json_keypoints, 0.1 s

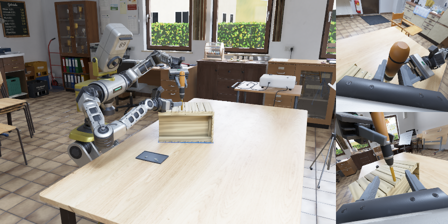R 447 18 252, 49 86 -11, 87 -49 0, 70. L 479 61 342, 43 -74 -51, -87 -50 0, 30. Base. Camera 846 -1460 662, -27 92 -29, 96 28 0
{"right": {"points": [388.5, -86.1, 265.8, 408.1, 39.9, 252.3, 486.4, -4.5, 252.1]}, "left": {"points": [427.6, 150.3, 402.9, 457.9, 48.7, 341.6, 500.8, 73.5, 341.6]}, "base": [0.0, 0.0, 0.000]}

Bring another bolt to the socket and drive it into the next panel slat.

{"right": {"points": [389.0, -85.9, 265.7, 408.6, 40.0, 252.0, 486.9, -4.4, 251.9]}, "left": {"points": [428.7, 149.8, 397.1, 470.5, 55.9, 334.2, 488.2, 66.2, 334.1]}, "base": [-0.1, 0.1, 0.000]}
